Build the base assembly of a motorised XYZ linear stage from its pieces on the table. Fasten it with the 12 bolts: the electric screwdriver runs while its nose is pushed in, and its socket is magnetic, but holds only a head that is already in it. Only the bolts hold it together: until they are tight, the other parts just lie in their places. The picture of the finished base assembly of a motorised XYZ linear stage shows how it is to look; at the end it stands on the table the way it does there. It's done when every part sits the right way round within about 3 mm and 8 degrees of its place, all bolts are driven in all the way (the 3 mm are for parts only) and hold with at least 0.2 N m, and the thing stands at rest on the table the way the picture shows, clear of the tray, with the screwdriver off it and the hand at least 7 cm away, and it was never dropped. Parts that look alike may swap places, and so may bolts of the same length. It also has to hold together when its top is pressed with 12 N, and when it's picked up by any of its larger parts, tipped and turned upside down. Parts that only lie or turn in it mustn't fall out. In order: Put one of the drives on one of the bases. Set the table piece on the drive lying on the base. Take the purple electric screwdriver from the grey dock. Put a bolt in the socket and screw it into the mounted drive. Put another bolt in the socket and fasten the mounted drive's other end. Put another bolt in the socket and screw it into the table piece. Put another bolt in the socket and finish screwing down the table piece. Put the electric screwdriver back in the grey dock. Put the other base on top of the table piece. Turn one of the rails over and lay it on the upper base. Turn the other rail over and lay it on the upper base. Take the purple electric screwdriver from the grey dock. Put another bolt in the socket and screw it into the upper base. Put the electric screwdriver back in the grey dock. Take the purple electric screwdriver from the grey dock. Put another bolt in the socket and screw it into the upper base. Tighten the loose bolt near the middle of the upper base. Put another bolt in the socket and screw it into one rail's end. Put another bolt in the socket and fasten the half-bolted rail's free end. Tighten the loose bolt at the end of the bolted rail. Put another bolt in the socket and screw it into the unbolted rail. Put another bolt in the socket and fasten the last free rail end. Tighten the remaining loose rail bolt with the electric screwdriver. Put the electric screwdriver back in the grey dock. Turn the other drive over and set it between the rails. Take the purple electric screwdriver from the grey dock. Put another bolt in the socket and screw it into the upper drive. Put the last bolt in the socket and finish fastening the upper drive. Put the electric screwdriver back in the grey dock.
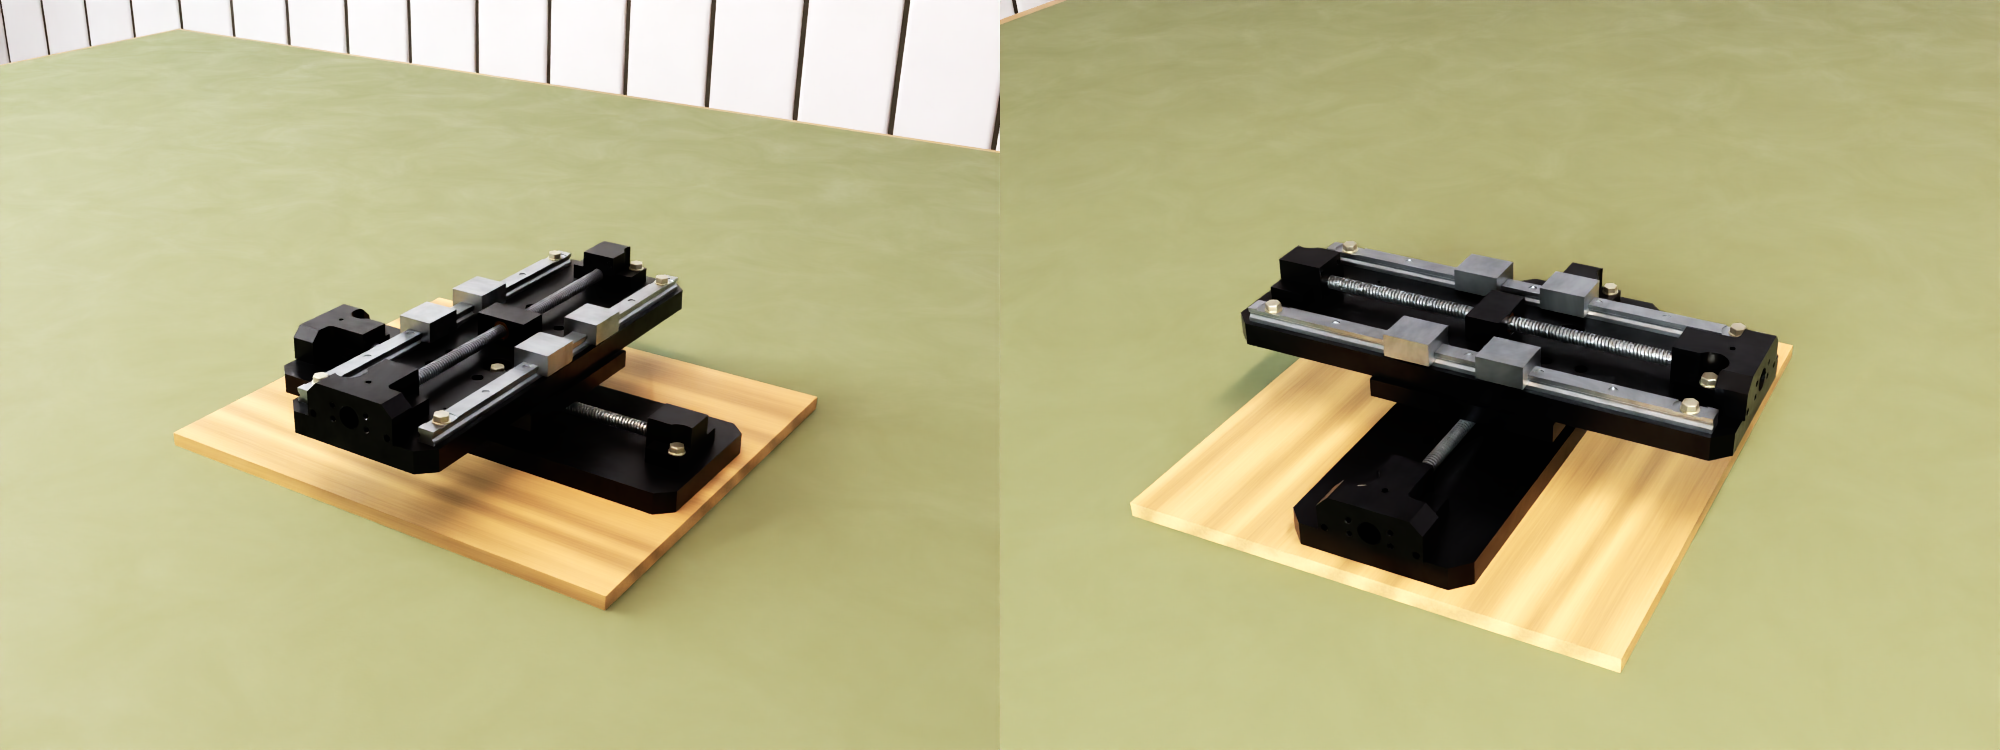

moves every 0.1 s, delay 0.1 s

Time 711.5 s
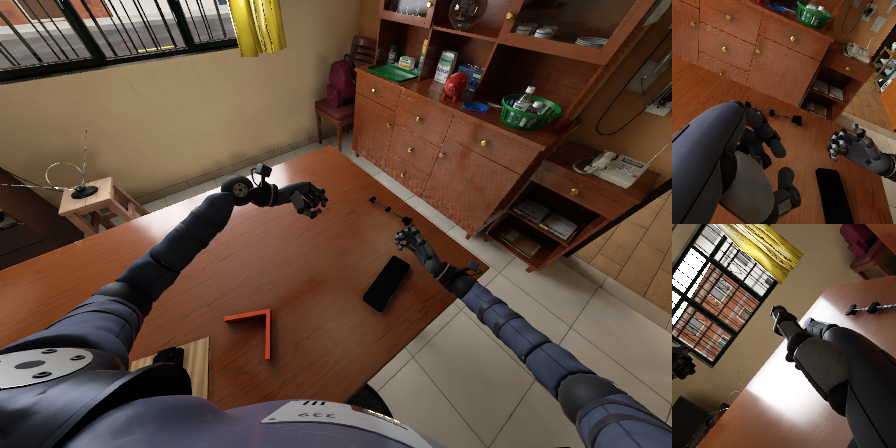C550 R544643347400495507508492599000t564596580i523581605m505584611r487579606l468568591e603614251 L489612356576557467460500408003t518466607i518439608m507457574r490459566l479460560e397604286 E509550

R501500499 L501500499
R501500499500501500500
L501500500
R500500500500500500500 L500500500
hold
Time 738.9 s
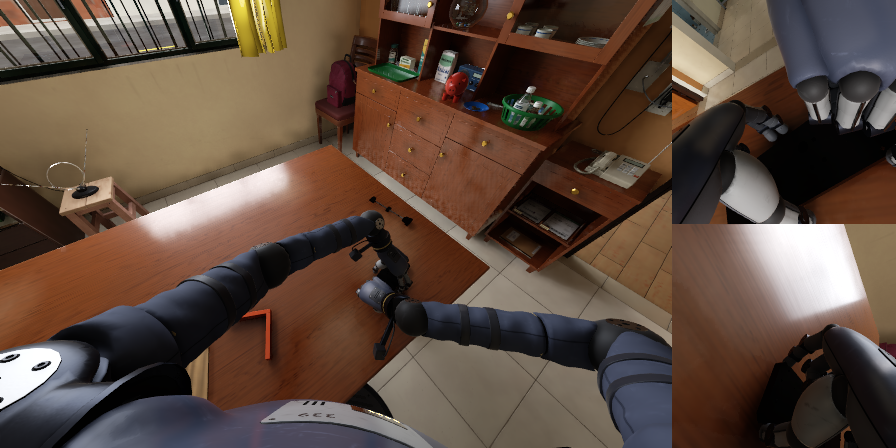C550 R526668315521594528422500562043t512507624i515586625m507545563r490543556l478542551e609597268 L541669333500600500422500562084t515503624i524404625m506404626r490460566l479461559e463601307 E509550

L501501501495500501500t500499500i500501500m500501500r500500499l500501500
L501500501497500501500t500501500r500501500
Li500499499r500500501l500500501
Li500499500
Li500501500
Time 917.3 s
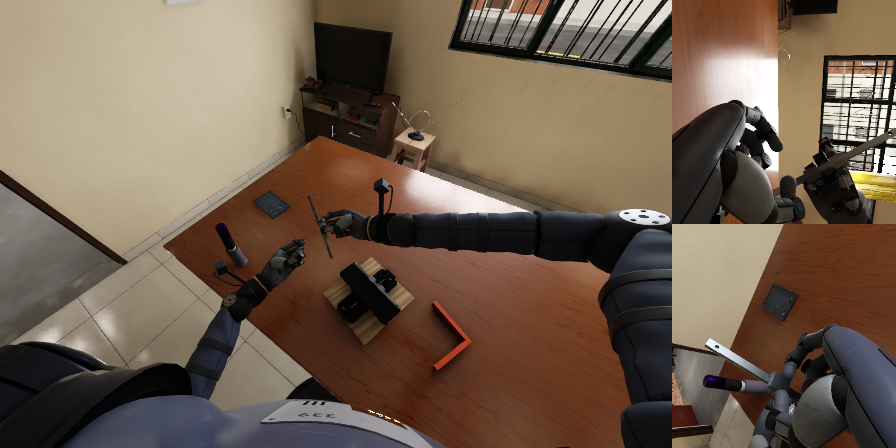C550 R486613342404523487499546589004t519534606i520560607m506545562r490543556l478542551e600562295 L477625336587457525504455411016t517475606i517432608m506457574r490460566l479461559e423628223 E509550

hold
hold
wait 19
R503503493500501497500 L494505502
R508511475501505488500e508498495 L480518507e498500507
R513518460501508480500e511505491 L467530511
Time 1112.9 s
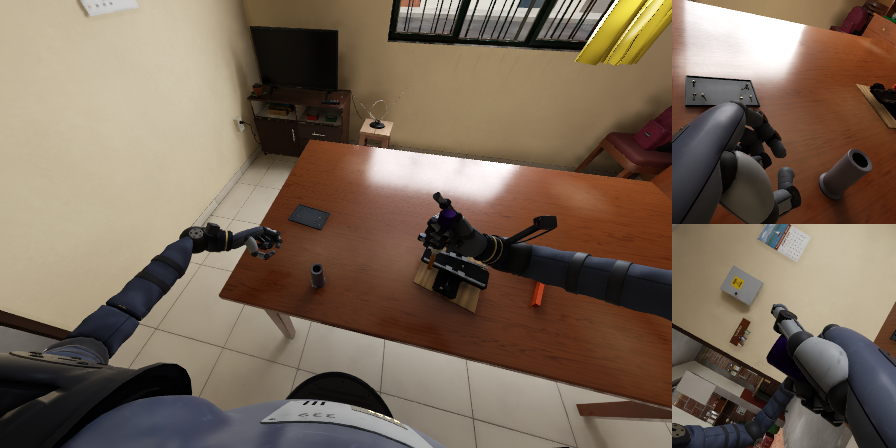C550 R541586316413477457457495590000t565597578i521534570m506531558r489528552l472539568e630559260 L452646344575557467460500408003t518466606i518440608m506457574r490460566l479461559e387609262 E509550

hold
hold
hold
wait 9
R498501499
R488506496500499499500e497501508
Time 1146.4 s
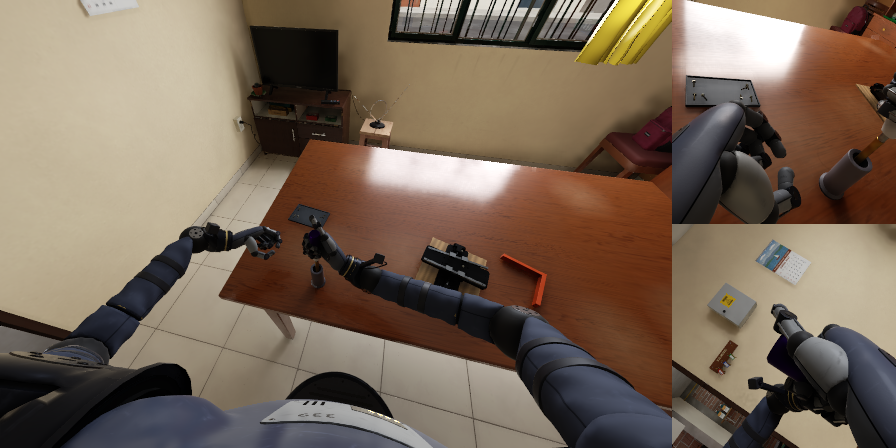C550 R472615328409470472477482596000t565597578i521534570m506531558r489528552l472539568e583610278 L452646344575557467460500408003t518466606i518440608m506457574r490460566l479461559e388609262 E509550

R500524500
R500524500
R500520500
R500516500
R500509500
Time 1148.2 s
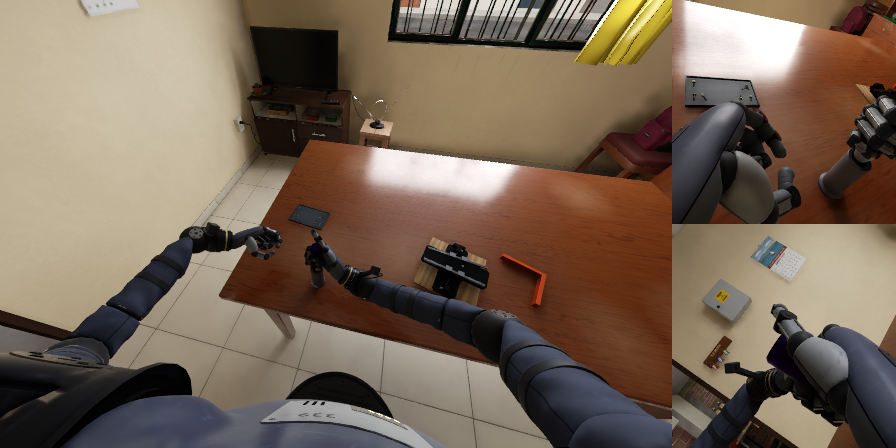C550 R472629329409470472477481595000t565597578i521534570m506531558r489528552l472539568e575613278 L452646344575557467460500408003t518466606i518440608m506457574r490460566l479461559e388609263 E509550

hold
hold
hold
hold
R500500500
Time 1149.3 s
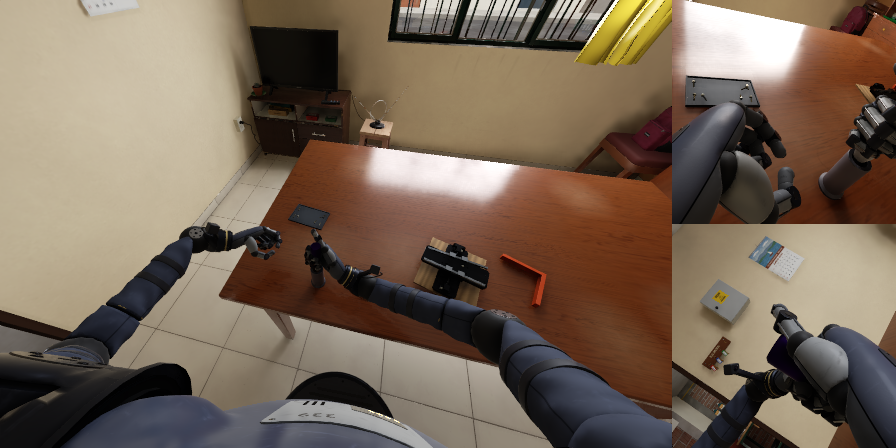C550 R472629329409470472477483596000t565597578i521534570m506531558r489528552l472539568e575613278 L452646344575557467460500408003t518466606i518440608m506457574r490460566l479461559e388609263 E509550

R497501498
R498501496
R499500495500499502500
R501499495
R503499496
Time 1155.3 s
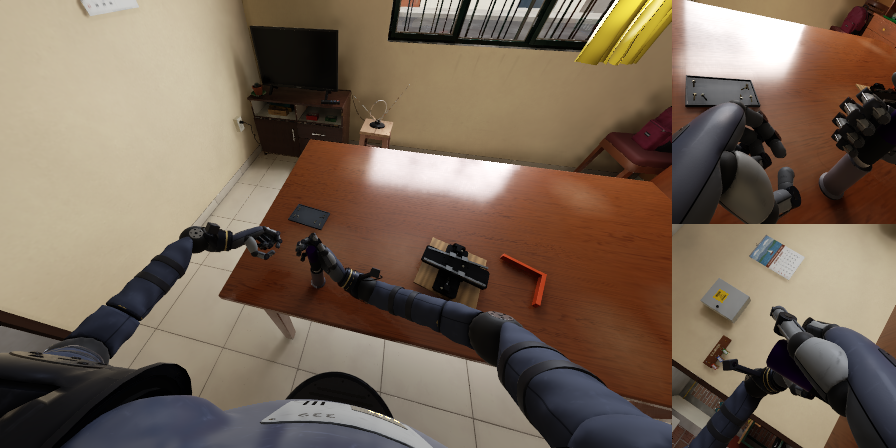C550 R472631328409469472476483596000t564596580i523581605m505583611r487578605l468568591e574614277 L452646344575557467460500408003t518466606i518440608m506457574r490460566l479461559e388609262 E509550

R508502513
R507501510500500497500
R503498504499500490500
R499496497499499484500
R498495493499498482500
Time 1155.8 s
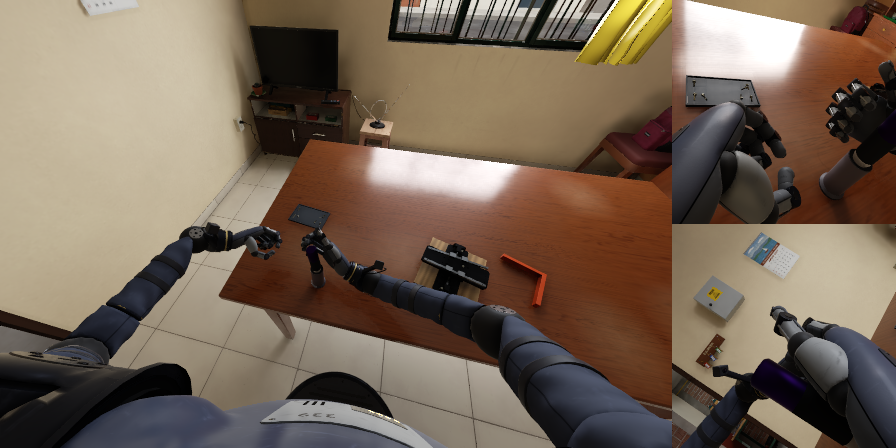C550 R475632333407475472475485596000t564596580i523581605m505583611r486578605l468568591e577611279 L453646344575557467460500408003t518466606i518440608m506457574r490460566l479461559e388609262 E509550

R497497491499499484500
R495498490500500490500
R493500487
R492500486
R493500488
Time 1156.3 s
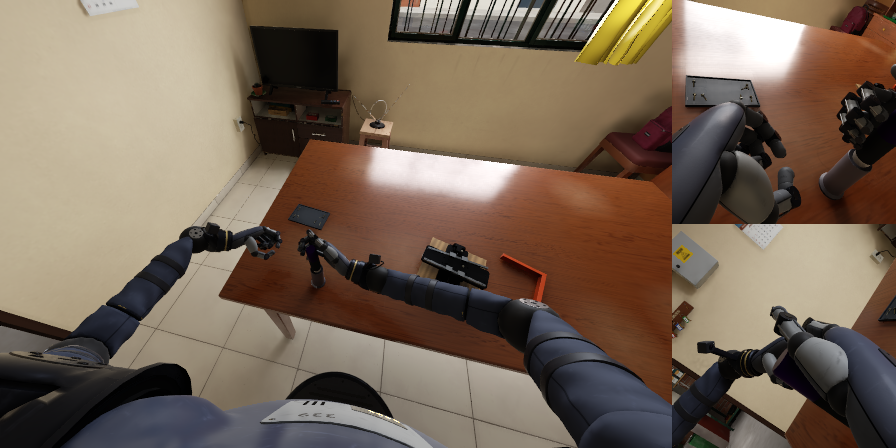C550 R473631328404496471471491595000t564596580i523581605m505583611r486578605l468568591e586607279 L452646344575557467460500408003t518466606i518440608m506457574r490460566l479461559e388609262 E509550

R496500493
hold
hold
hold
Rt500499501
hold
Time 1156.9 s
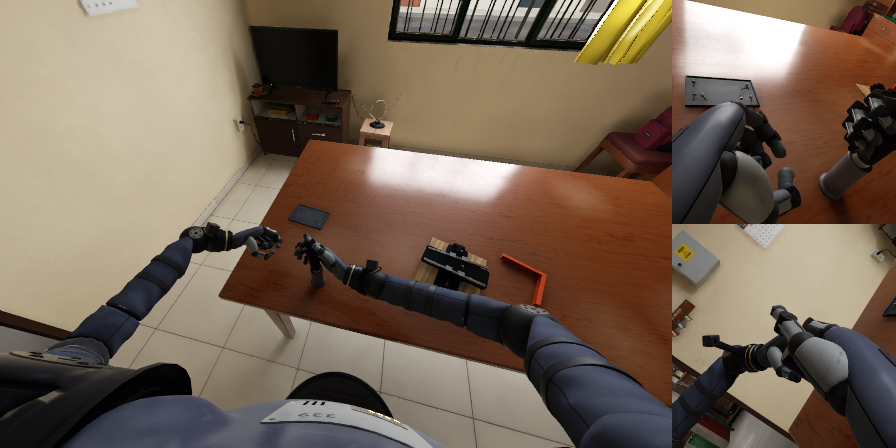C550 R471631325404496471471491595000t564596579i523581605m505583611r486578605l468568591e586608278 L452646344575557467460500408003t518466606i518440608m506457574r490460566l479461559e387609262 E509550

Ri499480486m500479485r501479486l502485488
Ri499494495m500494496r501494496l501495496
Ri500496497m500496498r501496498l500497498
R498500498i500497497m500496497r501497497l500498498
Ri500495497m500495496r500495497l500497498
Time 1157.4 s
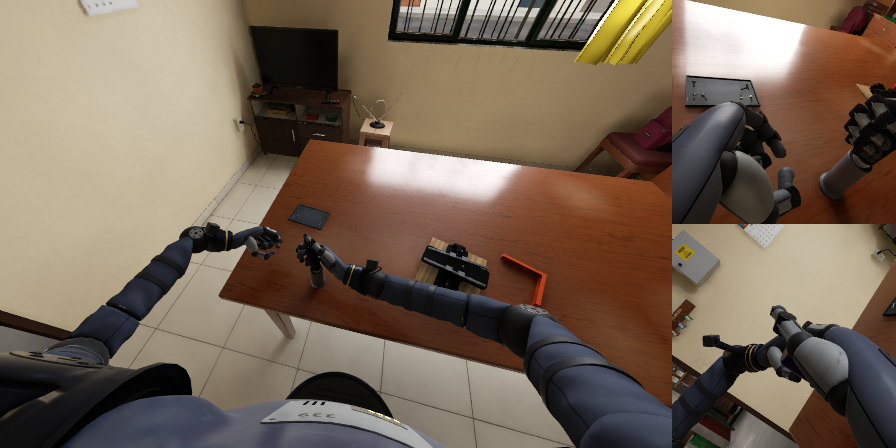C550 R471631325404496471471491595000t564596579i523572599m505574605r488569600l469561586e586608278 L452646344575557467460500408003t518466606i518440608m506457574r490460566l479461559e387609262 E509550

Ri500495496m500494496r500495496l501497498
Ri500495496m500495495r500495496l501497497
hold
hold
Ri500497497m500497497r500497497
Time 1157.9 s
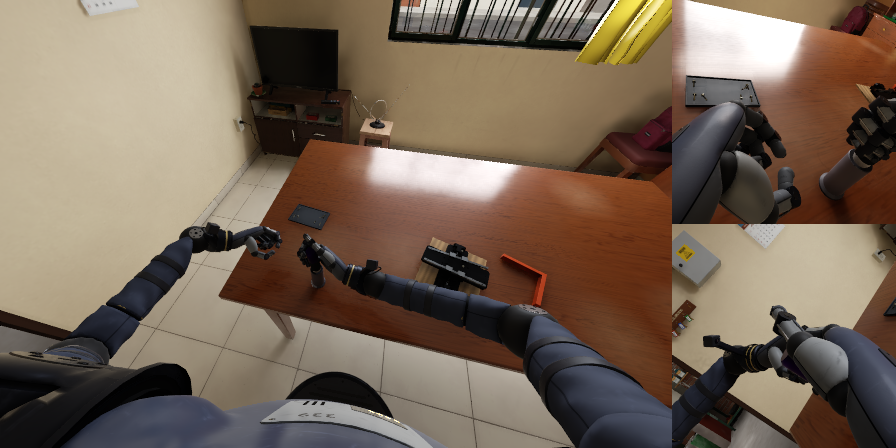C550 R471631325405495471471491595000t565596580i523563592m505564596r488559593l470558583e586608278 L452646344575557467460500408003t518466606i518440608m506457574r490460566l479461559e388609262 E509550

Rm500497497
Ri500497497m500497497r500498497
Rm500497497r500498497
Rm500497497r500498497
Rt499500500i499497497m500497497r500498497
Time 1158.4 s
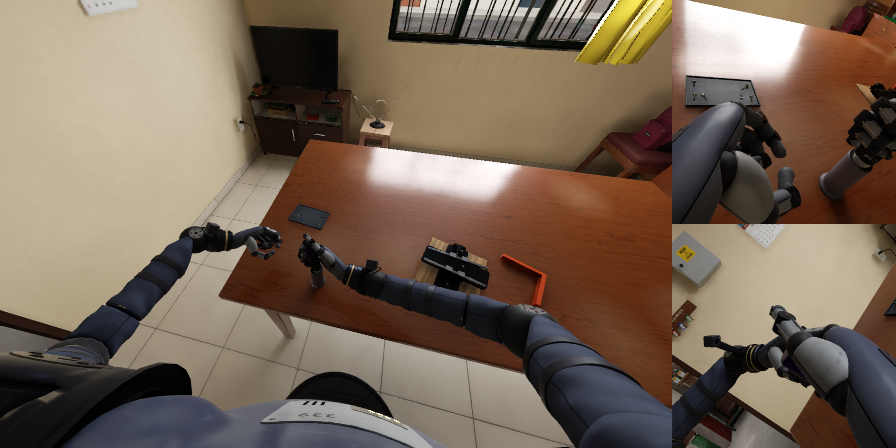C550 R471631325405495471471491595000t565595579i523561591m505559592r488556588l470557583e585608278 L452646344575557467460500408003t518466606i518440608m506457574r490460566l479461559e388609262 E509550

Rm500498497r500498497
Rm500498497r500498497
Ri500497497m500498497r500498497
Rm500498497r500498497
Rm500498497
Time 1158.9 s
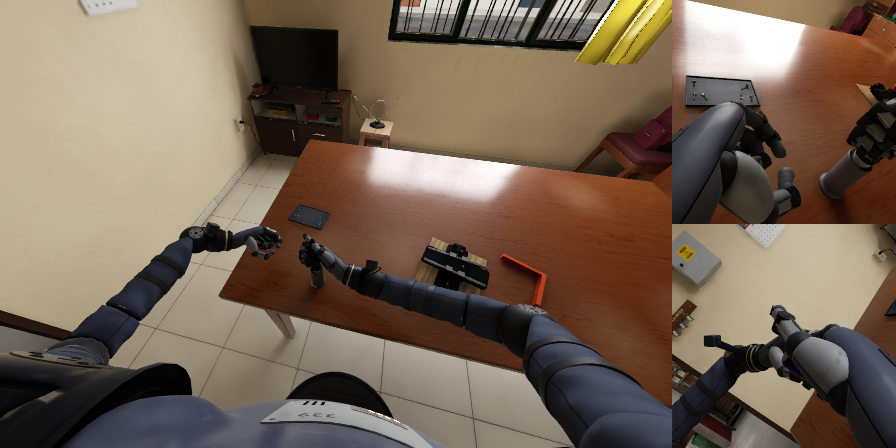C550 R471631325405495471471491595000t565595579i522559590m505556588r488553585l470557582e585608278 L452646344575557467460500408003t518466606i518440608m506457574r490460566l479461559e388609262 E509550

Ri500497497m500498497r500498497l500499499
R500496499499500499500m500498496
R500490498
R500479499i501498497m500498496r500498497l500499499
R500470500i501498497
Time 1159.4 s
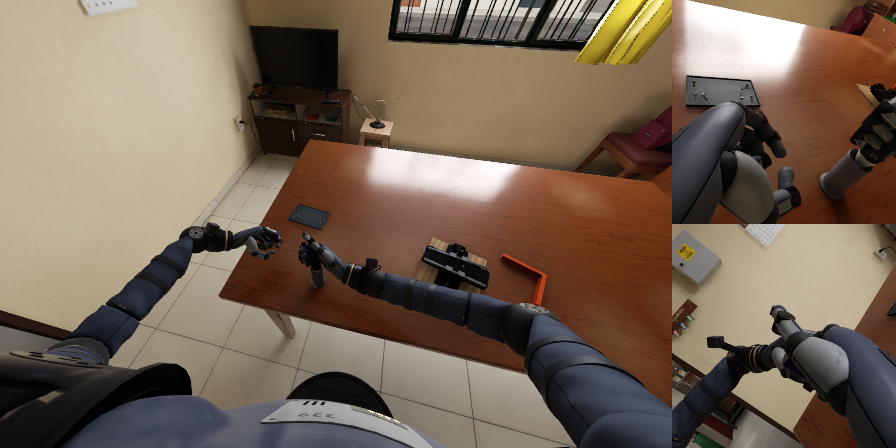C550 R471629324405495470471492595000t565595579i521556589m505553586r488551583l470556582e586607278 L453646344575557467460500408003t518466606i518440608m506457574r490460566l479461559e388609262 E509550

R500464501i500498497m500498496l500499499
R501463501i500498497r500499497l500499499
R501464500i500498497m500498496
R501469499i500498497r500499497l500499499
R501477499i499498497r500499497
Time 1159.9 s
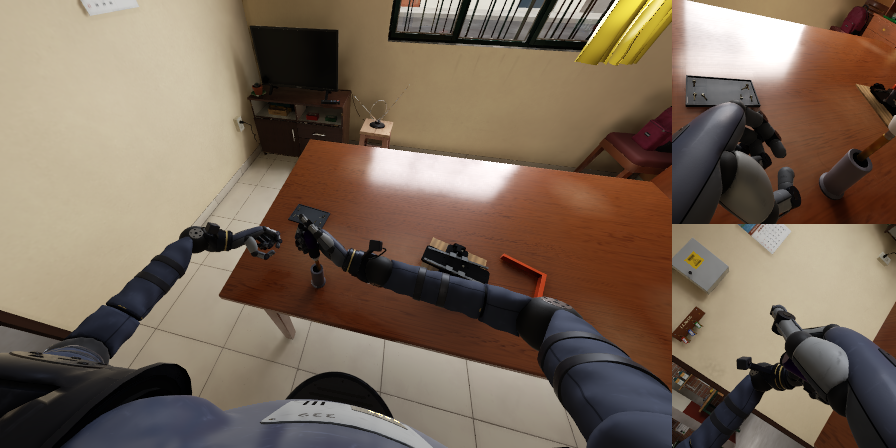C550 R470610325405495471471492595000t565595579i523555588m505551585r488549582l470555581e592603279 L453646344575557467460500408003t518466606i518440608m506457574r490460566l479461559e388609262 E509550

R501485500i499498497m500498496r500499497l500499499
R500493500r500499497l500499499
Ri500498496r500499497
Rm500499496r500499497l500499499
Ri500498496m500499496r500499497
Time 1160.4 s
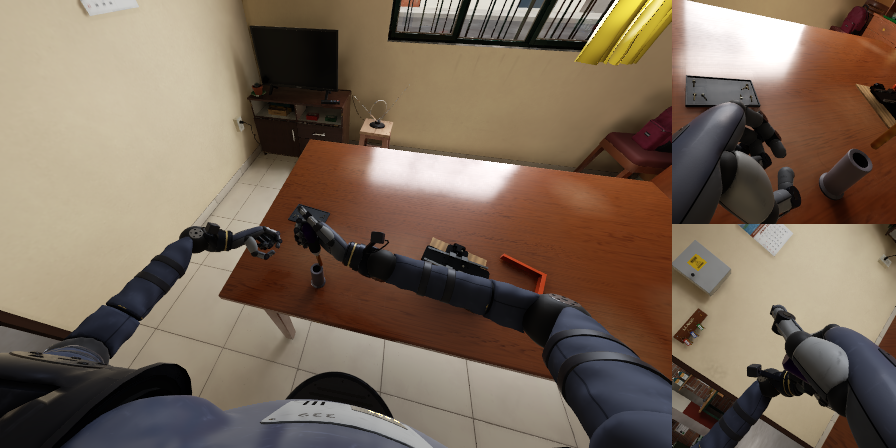C550 R471605325404495471471492595000t565595579i522553587m505549584r488547580l470554580e593601280 L452646344575557467460500408003t518466606i518440608m506457574r490460566l479461559e388609262 E509550

Rm500499496r500499497l500499499
Ri500498496m500499496r500499497
Rr500499497
Ri500498496m500499496r500499497l501499499
hold
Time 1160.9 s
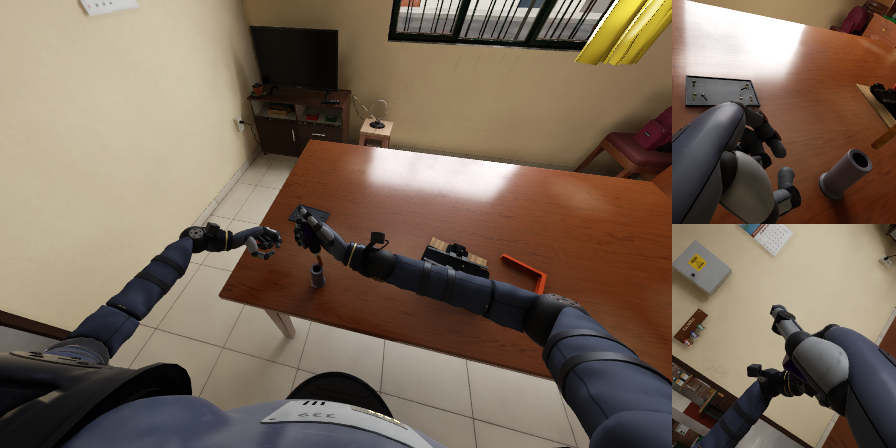C550 R470605325405495471471492595000t565596579i522552587m505548583r488545579l470553579e593601280 L452646344575557467460500408003t518466606i518440608m506457574r490460566l479461559e388609262 E509550

Ri500498496m500499495r500499497
Rl500499499
Ri500498496m500499495r500499497
Rl500499499
Rm500499495r500499496
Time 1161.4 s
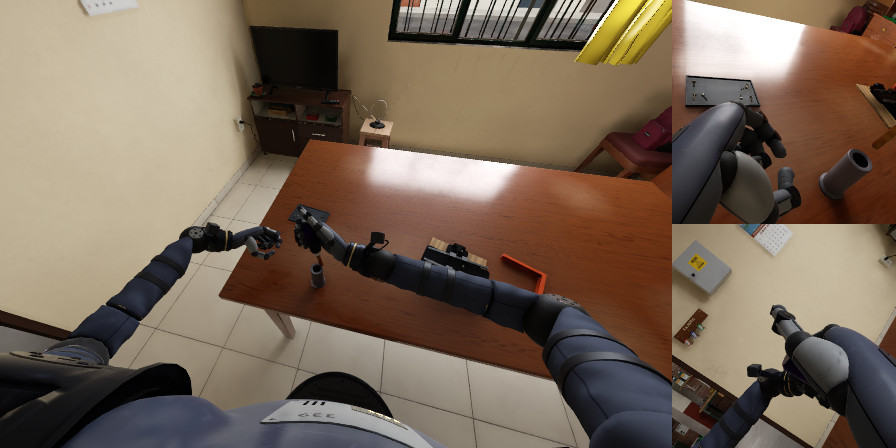C550 R470605325405495471471492595000t565595579i522550586m505546582r488544578l471551578e593601280 L452646344575557467460500408003t518466606i518440608m506457574r490460566l479461559e388609262 E509550

Ri500498496l500499499
hold
Rm500499495r500499496l500499499
Ri500498495
Rl500499499
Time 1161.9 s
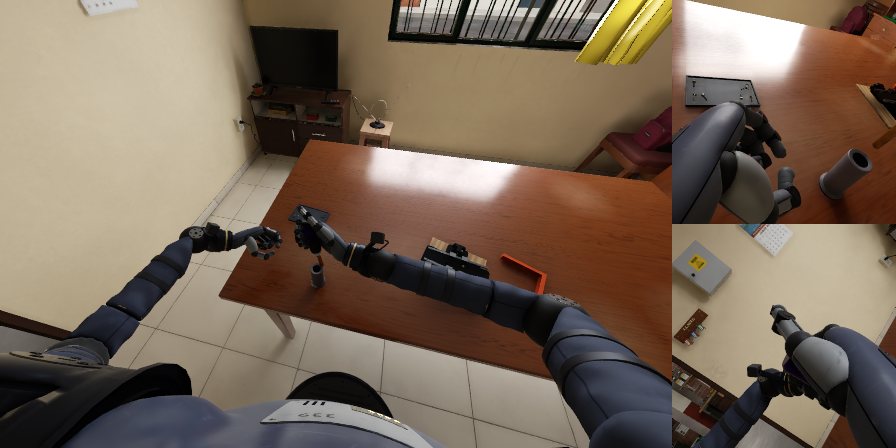C550 R470605325405495471471492595000t565595579i522549586m505545582r488543577l471550578e593601280 L452646344575557467460500408003t518466606i518440608m506457574r490460566l479461559e388609262 E509550

Rm500499495r500499496
Rl500499499
hold
Ri500498495m500500494l500499499
hold
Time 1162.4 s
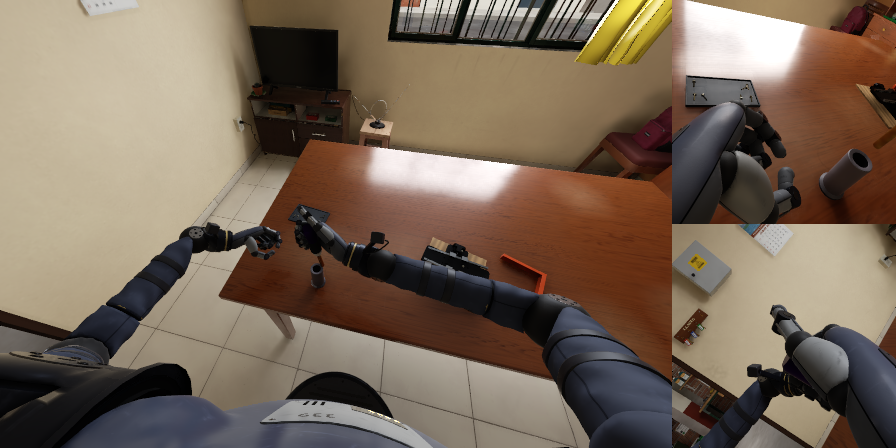C550 R470605325405495471471492595000t565596579i522548585m505544581r488541577l471549577e593601280 L452646344575557467460500408003t518466606i518440608m506457574r490460566l479461559e388609262 E509550

Rl500499499
R500499500501500499500m500500494r500500496
hold
Rl500499498
Rm500500494r500500496
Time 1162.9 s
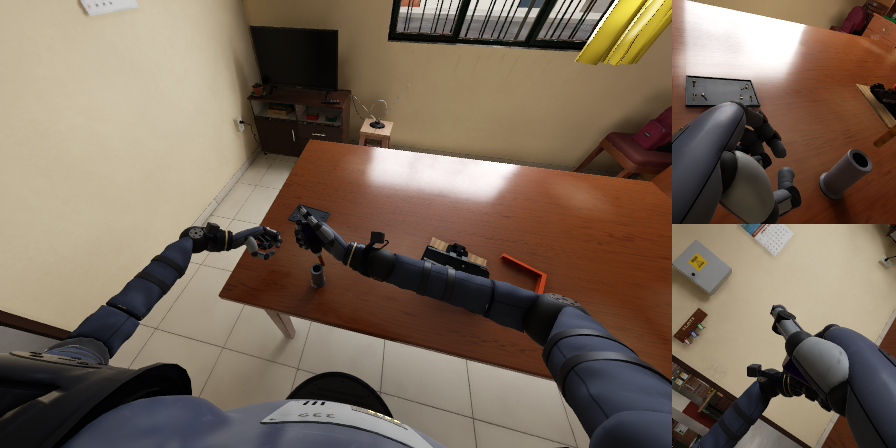C550 R470605325404496471471492595000t565596579i522547585m505543580r489541576l471548577e593601280 L452646344575557467460500408003t518466606i518440608m506457574r490460566l479461559e388609262 E509550

hold
hold
Ri500499495m500500494r500500496
hold
hold
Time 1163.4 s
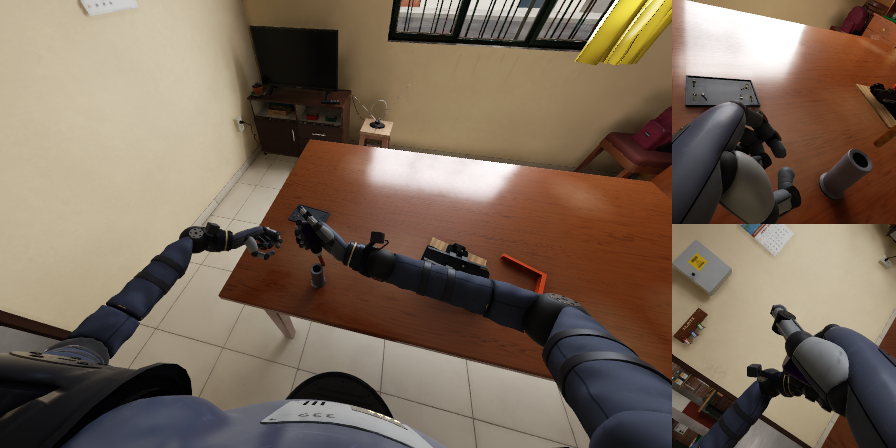C550 R470605325404496471471491595000t565596579i522547585m505543580r489540576l471548576e593601280 L452646344575557467460500408003t518466606i518440608m506457574r490460566l479461559e388609262 E509550

Ri500499495m500500494r500500496
hold
hold
Ri500499495r500500496
Rm500500494l500499499
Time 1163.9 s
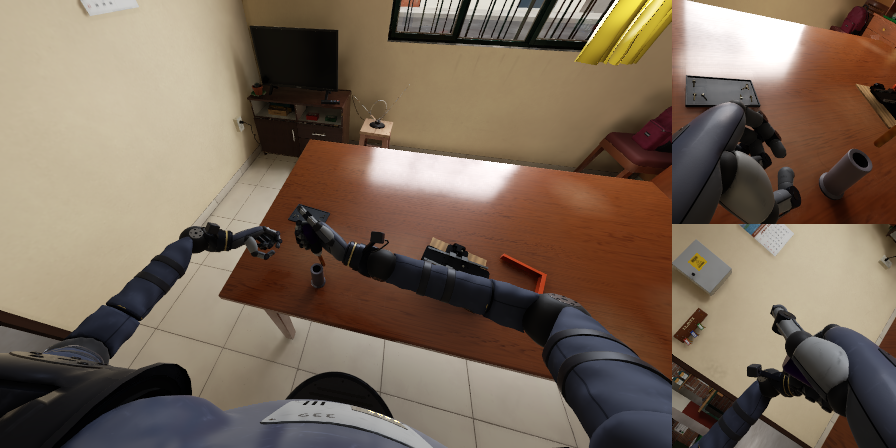C550 R470605325404496471471491595000t565596579i521546585m505542580r489540575l471547576e593601280 L452646344575557467460500408003t518466606i518440608m506457574r490460566l479461559e388609262 E509550

hold
Rr500500496
Ri500499495l500499498
Rr500500496
Rm500500494r500500496
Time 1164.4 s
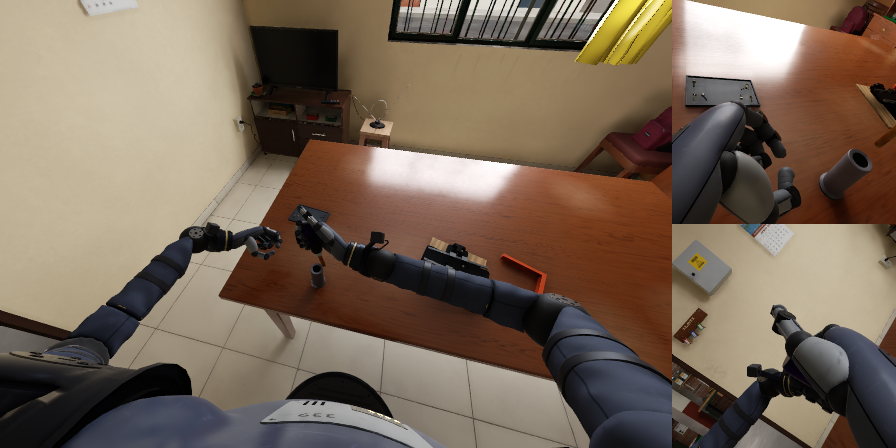C550 R470605325404496471471491595000t565596579i521546584m505542579r489539575l471546576e593601280 L452646344575557467460500408003t518466606i518440608m506457574r490460566l479461559e388609262 E509550

Ri500499495
Rr500500496
hold
Rm500500494r500500496
Ri500499495
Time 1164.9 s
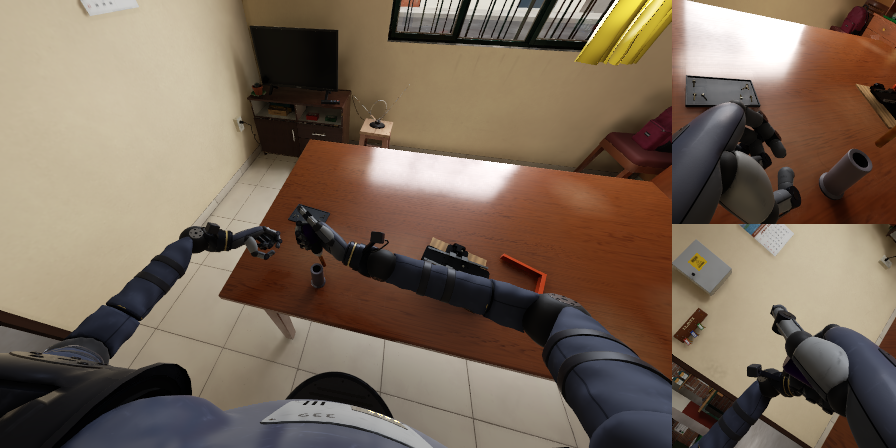C550 R470605325404496471471491595000t565596579i521545584m505541579r489538574l471546575e593601280 L452646344575557467460500408003t518466606i518440608m506457574r490460566l479461559e388609262 E509550

Rr500500496l500499499
Rm500500494
Rr500500496
Rl500499498
Ri501499495r500500496
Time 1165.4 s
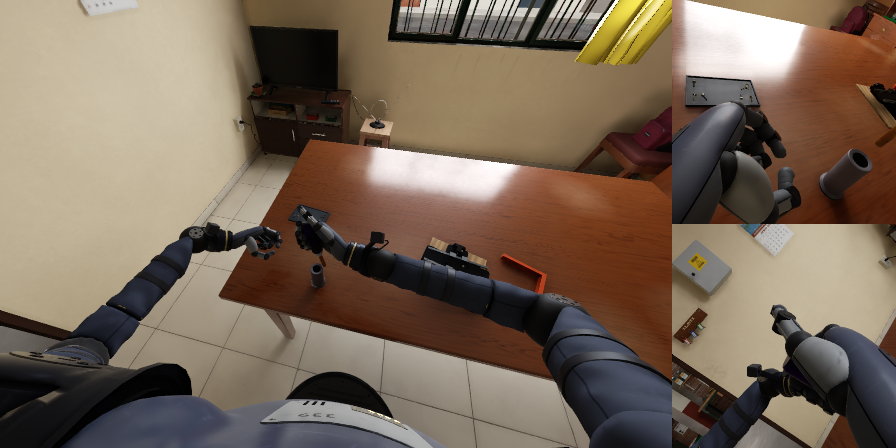C550 R470605325404496471471491595000t565596579i521544583m505540578r489537573l471545575e593601280 L452646344575557467460500408003t518466606i518440608m506457574r490460566l479461559e388609262 E509550

hold
Rr500500496
Ri500499494m500501494
Rr500500495
hold
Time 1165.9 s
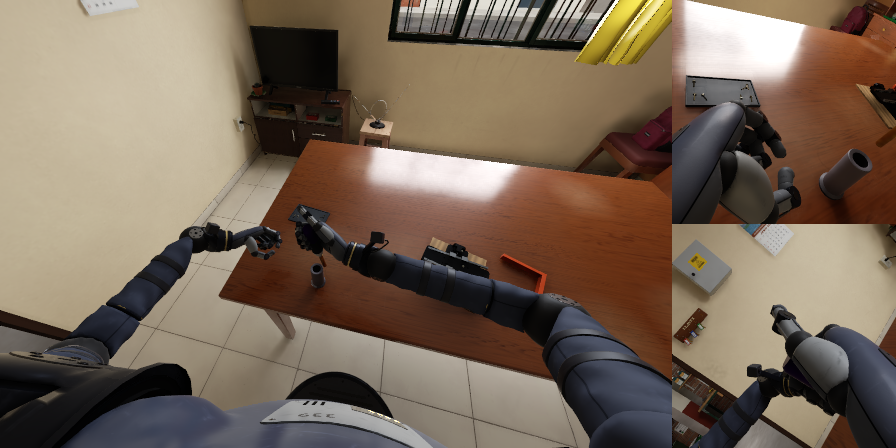C550 R470605325404496471471491595000t565596578i522544583m505540578r489537573l471544575e593601280 L452646344575557467460500408003t518466606i518440608m506457574r490460566l479461559e388609262 E509550

hold
hold
hold
Rm500501494l500499498
hold
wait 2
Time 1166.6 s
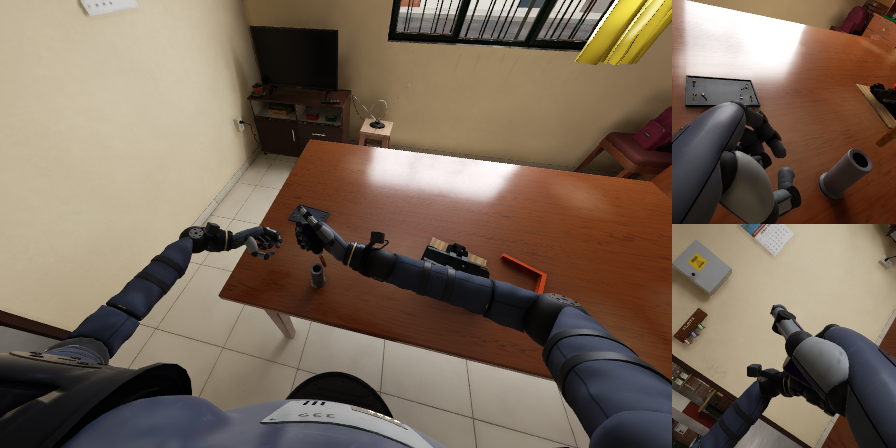C550 R470605325404496471471491595000t565596578i522543583m505539578r489536572l471544574e593601280 L452646344575557467460500408003t518466606i518440608m506457574r490460566l479461559e388609262 E509550

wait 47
R500493500
R500486501
R501486501
R501491500
R500495499
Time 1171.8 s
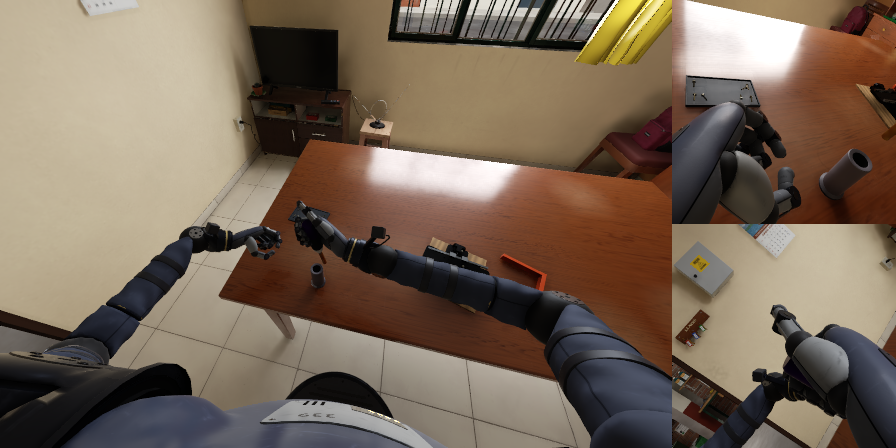C550 R471601325404496471471491595000t565596578i522543583m505539578r489536572l471544574e594599281 L452646344575557467460500408003t518466606i518440608m506457574r490460566l479461559e388609262 E509550

hold
hold
hold
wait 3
B501500501
R499500500 L499500499 B508500504
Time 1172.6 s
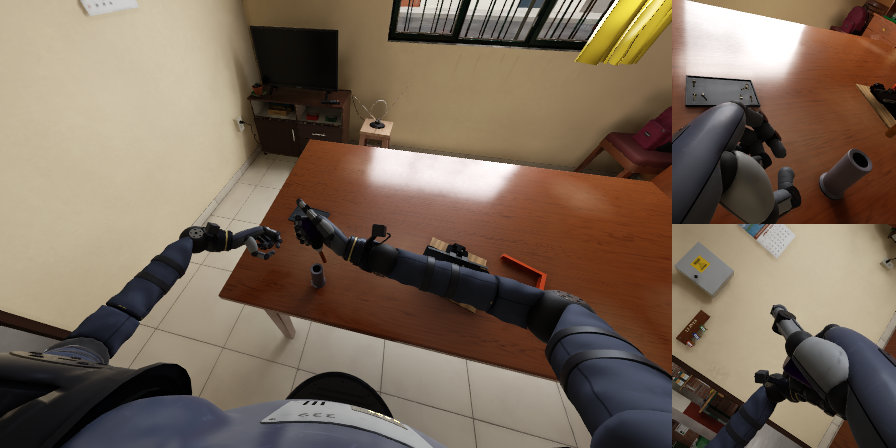C550 R470600325404496471471491595000t565596578i522543583m505539578r489536572l471544574e594599281 L452646344575557467460500408003t518466606i518440608m506457574r490460566l479461559e388609262 E509550

R496500500500499500500 L496500498500499500500 B520500510
R493500501500498500500m500501494 L492501499500498500500 B533500517
R492501502500497499500 L489502500499497500500 B544501523
R491501502500497499500 L488502499 B553501528
R491500500500497500500 L490501496500498500500 B560502530
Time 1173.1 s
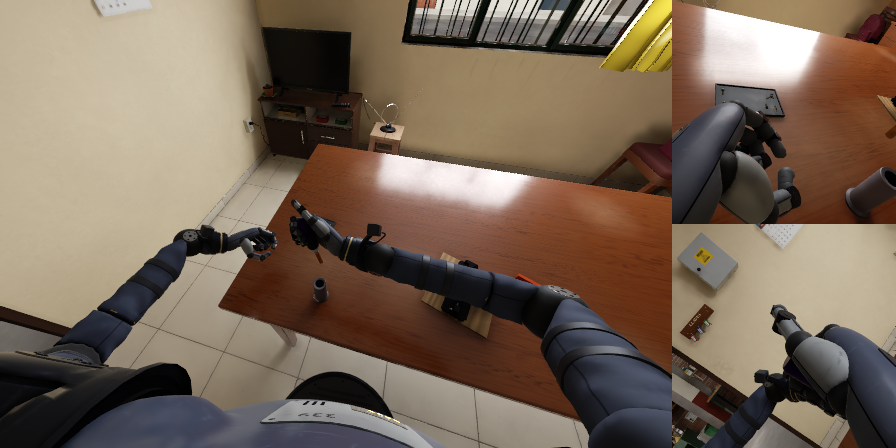C550 R468600325405496468469491595000t565596578i522543583m505539577r489536572l471544574e592598284 L449646343576557469462500407003t518466606i518440608m506457574r490460566l479461559e386608260 E509550

R494500498 L493500496500498500500 B564502532
R496499499500499499500 L495500498 B565502533
B564502531
B560502530
R501500499 L501500500 B553501526
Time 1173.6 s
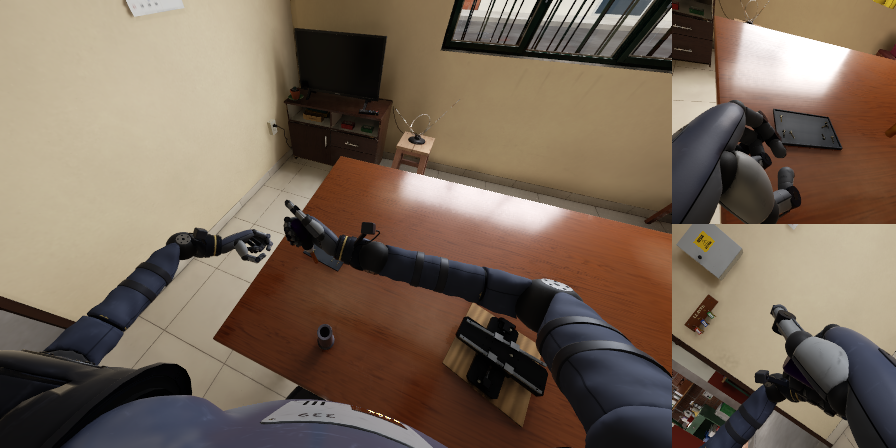C550 R465600323406496465466492594000t565596578i522543583m505539577r489536572l471544574e590597281 L446646341577557471465499406003t518466606i518440608m506457574r490460566l479461559e384607254 E509550

R503499499500501500500 L504499500500501500500 B544501522
R506498499501502500500 L507498500 B534501517
R507498498501502499500 L508498501501502500500 B522500511
R509499499500503499500 L510498502501503500500
R511499499500503500500 L514499503500503500500 B501500495
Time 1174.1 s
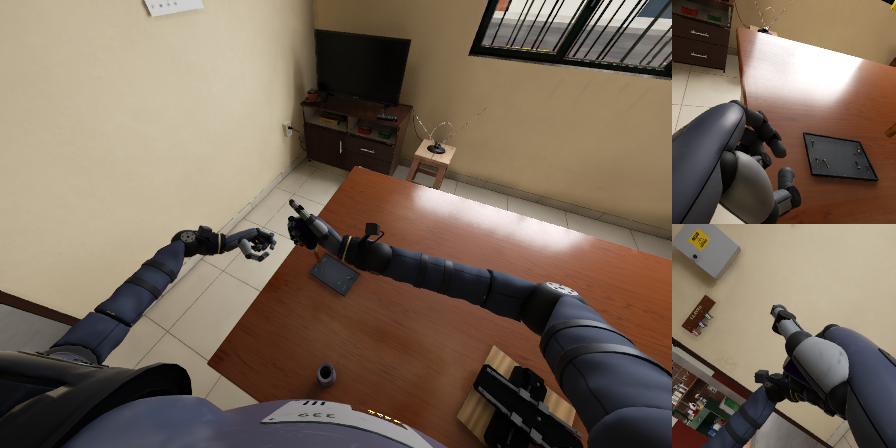C550 R468600324405496468468492594000t565596578i522543583m505539577r489536572l471544574e592598282 L449646343576557469462500407003t518466606i518440608m506457574r490460566l479461559e386608257 E509550

R513498499501504500500 L516498503500503500500 B499500485
R516498502501505500500 L518498505501504500500 B500500473
R519500504500505500500 L522501508500505500500 B500500463
R520500505500505500500 L524501508500505500500 B500500453
R519499502500504500500 L522499506500505500500 B500500444
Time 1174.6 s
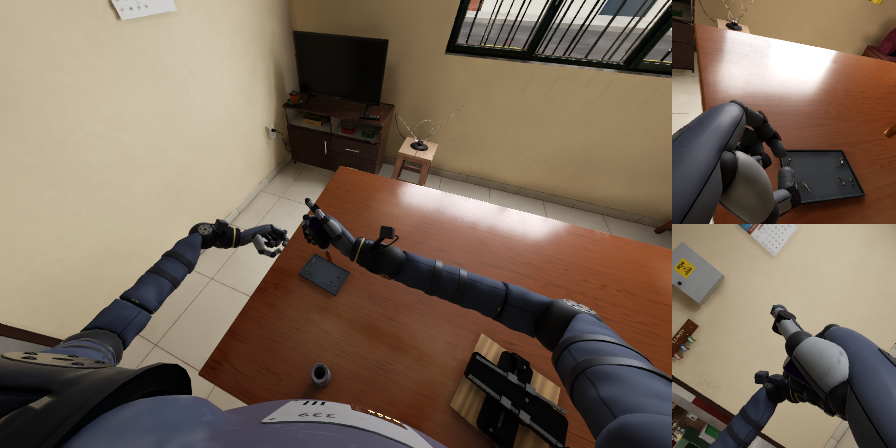C550 R475600326403496475475491597000t565596578i522543583m505539577r489536572l471544574e597601278 L457646346574557464456500410003t518466606i518440608m506457574r490460566l479461559e391610266 E509550

R518499500500504499500 L520498504500504501500 B500500436
R515499500500504499500m500501494 L518499504500504501500 B500500430
R513500501500503500500 L516500504500503500500 B500500425
R510500500501502500500 L513500503500502500500 B500500422
R508499500501502500500 L510500501500502500500 B500500420
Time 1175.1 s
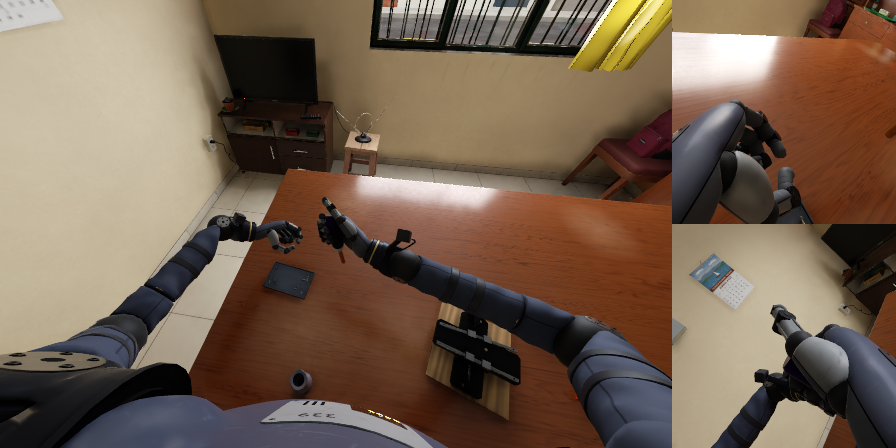C550 R484600328402496482483492598000t565596578i522543583m505539577r489536572l471544574e600602274 L468646349571557458449499414003t518466606i518440608m506457574r490460566l479461559e395612270 E509550

R505498499500502500500 L506499500 B500500419
R503499499m500501494 L503499500 B500500420
R500499499 B500500424
R497500500 L497500499 B500500428
R493500499501498499500i500499494 L492500498501499500500 B500500434
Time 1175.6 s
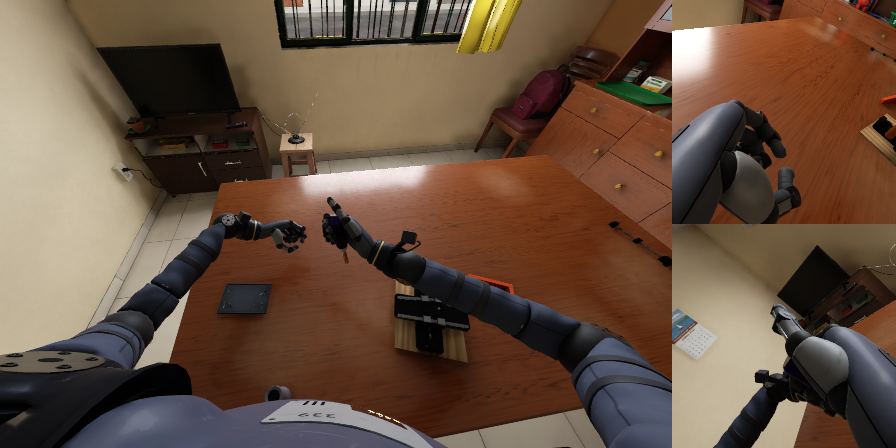C550 R486600328401495484485492598000t565596578i522543583m505539577r489536572l471544574e603603269 L470646349570557456448499415003t518466606i518440608m506457574r490460566l479461559e398613275 E509550

R491499499501497499500 L489500497501498500500 B500500441
R489498499500497500500 L487500496500497500500 B500500449
R487499498500497500500 L484499496500496500500 B500500458
R485500498500496499500 L481500495500496500500 B500500469
R482500498500496499500 L479500494500495500500 B500500480
